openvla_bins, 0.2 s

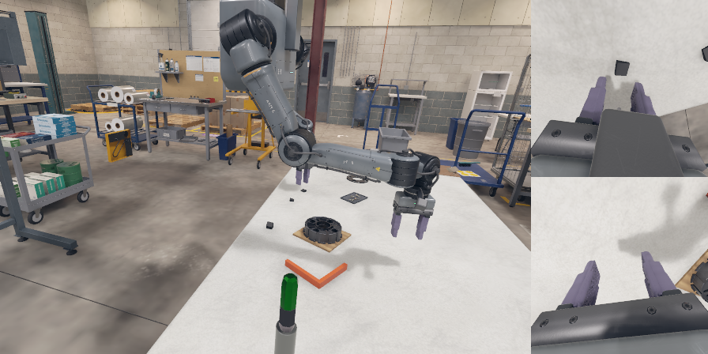R 420 166 862, -4 94 34, -99 -8 11, 60. L 181 21 1431, -4 94 34, -80 18 -58, 38. Base. Camera 549, 4 -94 -34

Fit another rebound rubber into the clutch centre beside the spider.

128 128 128 128 128 128 164 127 136 131 128 126 128 82 128 128 128
